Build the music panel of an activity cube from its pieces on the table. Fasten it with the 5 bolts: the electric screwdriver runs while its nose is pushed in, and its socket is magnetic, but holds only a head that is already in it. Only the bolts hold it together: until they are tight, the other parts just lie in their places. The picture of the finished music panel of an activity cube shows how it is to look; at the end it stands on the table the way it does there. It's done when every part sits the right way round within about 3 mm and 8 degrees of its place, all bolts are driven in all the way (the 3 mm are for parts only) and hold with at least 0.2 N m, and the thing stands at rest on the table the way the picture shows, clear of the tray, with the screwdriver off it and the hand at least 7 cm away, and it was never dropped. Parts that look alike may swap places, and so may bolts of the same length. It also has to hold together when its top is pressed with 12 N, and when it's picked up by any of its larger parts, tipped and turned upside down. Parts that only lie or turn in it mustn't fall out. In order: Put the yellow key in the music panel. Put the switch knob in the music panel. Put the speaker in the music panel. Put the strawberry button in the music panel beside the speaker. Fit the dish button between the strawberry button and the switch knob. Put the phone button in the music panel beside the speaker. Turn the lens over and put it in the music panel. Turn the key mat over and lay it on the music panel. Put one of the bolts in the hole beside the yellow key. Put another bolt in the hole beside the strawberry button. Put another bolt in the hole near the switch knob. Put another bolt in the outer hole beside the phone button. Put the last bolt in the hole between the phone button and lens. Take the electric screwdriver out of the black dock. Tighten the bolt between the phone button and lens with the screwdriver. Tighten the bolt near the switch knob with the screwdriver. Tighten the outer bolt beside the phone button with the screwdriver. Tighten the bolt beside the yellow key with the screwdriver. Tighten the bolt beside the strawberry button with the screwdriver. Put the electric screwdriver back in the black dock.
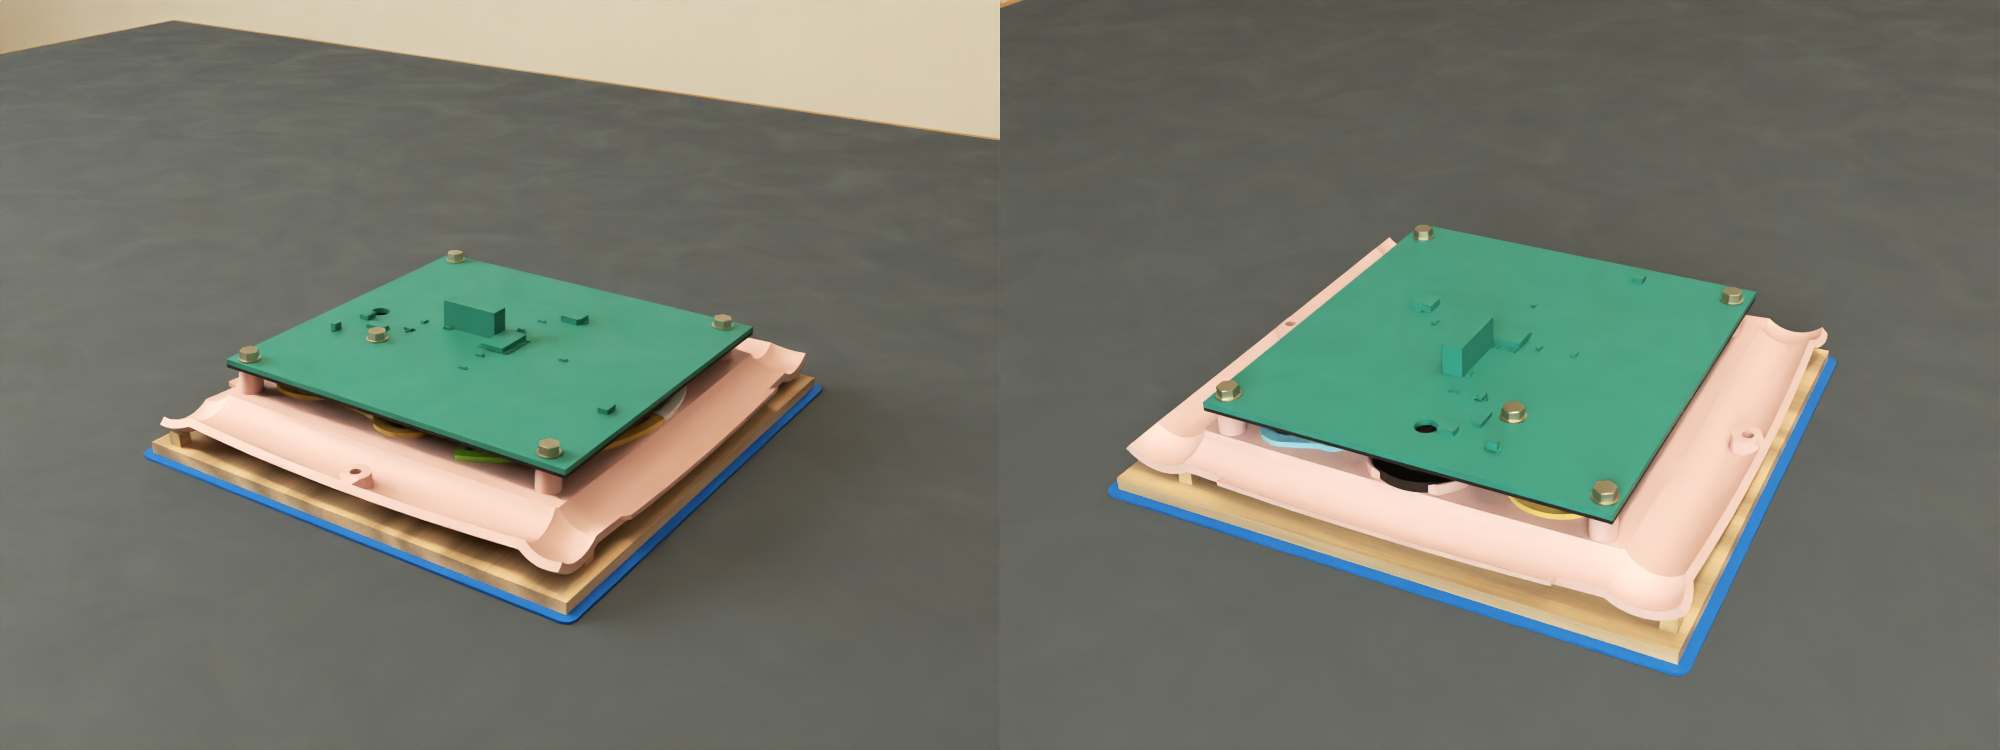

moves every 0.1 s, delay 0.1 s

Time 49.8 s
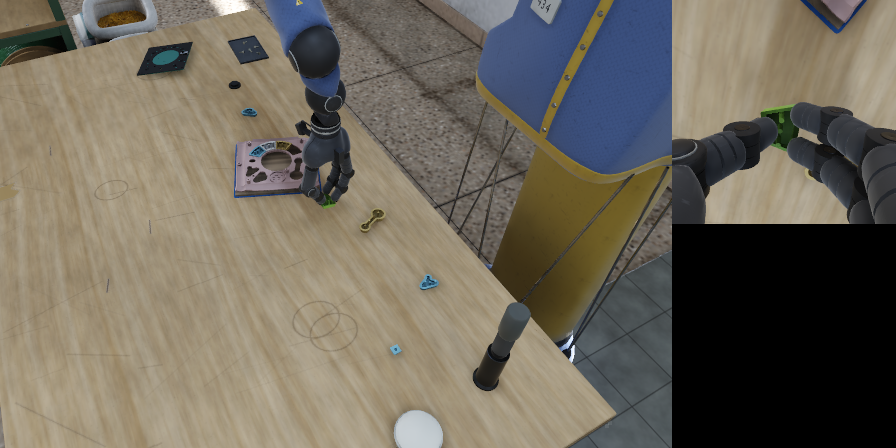C548 R495709461500600500575500567008t500483677i515514679m485514679e450557535

R485500546501499500500
R484498544501498500500
R483498544e519502560
R483498544501498501500
R484498543e525503558
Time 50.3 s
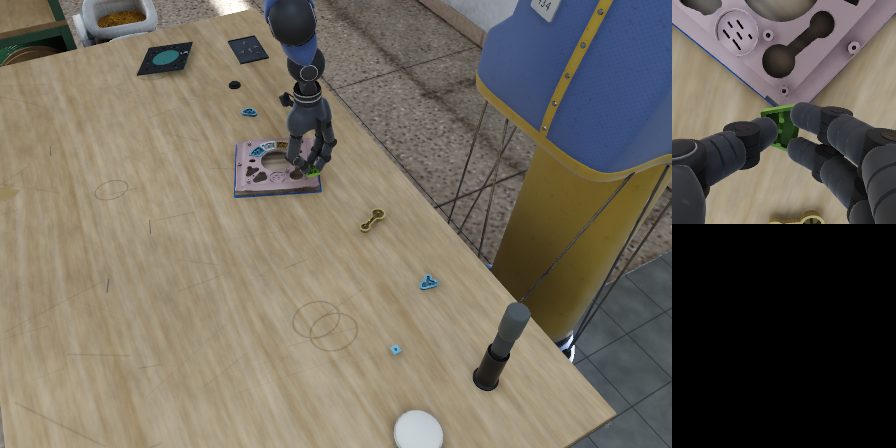C548 R484709490501600500572500569008t500483677i515514679m485514679e458557569

R484499544501499500500
R484501543501499500500
R486504539500498501500e529522554
R489508533e528532549
R493510525501499500500e522531535
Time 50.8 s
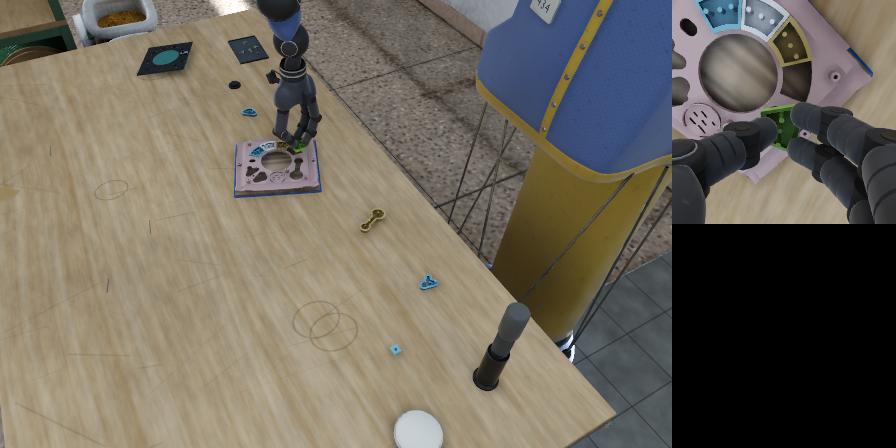C548 R475710513500600499570500572008t500484677i515514679m485514679e474563601

R497510516e514525522
R499504506
R500500501
hold
R502498500500500501500
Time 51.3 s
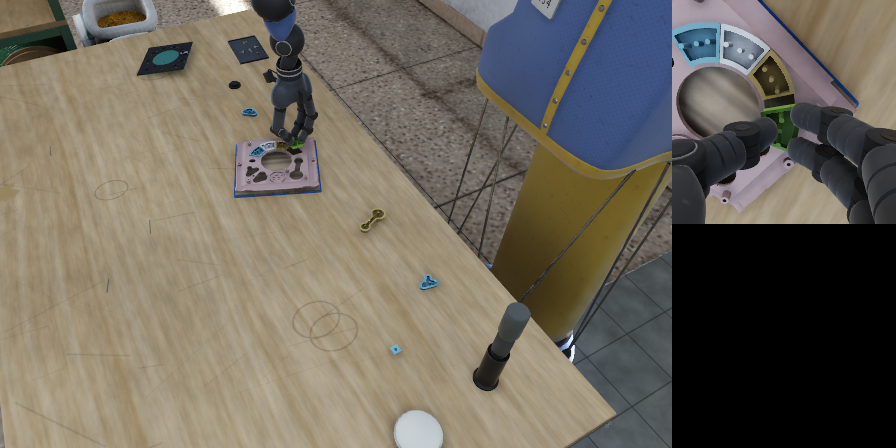C548 R474714519501600500569499572008t500484677i515514679m485514679e480573611

R502499500
hold
hold
R501498499
hold
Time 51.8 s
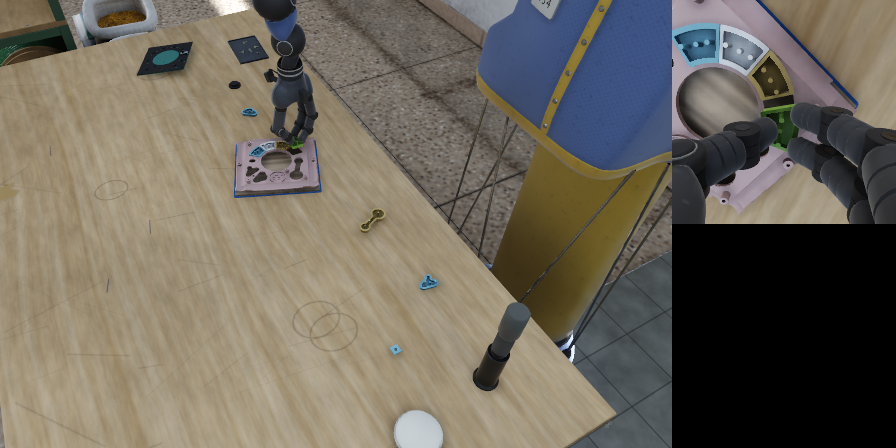C548 R474714519500600500569500572008t500484677i515514679m485514679e480573611

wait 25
R501501499
R499506499500499500500e503511504
R498509500500498500500e505517507
R499507501
R500503500e503508505
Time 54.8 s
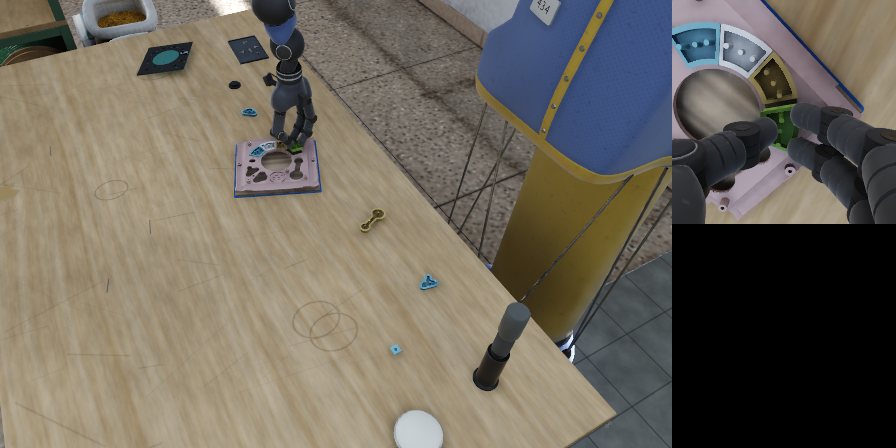C548 R473717519500600500568500573008t500484677i515514679m485514679e481577612

hold
R501499499500500501500
R501499499
hold
hold
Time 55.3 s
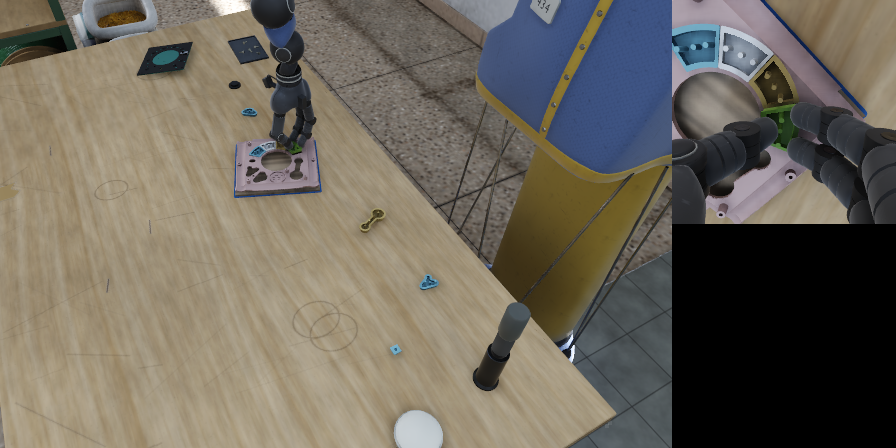C548 R473718519500600500568500573008t500484677i515514679m485514679e481579612

hold
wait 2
R502498500e505506506
hold
hold
R501498500
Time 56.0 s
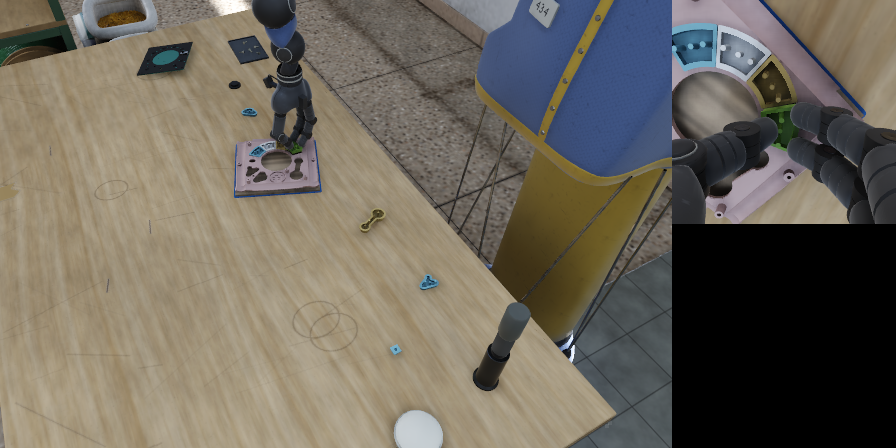C548 R473718519500600500568500573008t500484677i515514679m485514679e482580613

hold
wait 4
R501499499
R501500499e503507504
R501501499
R501502501e505509506
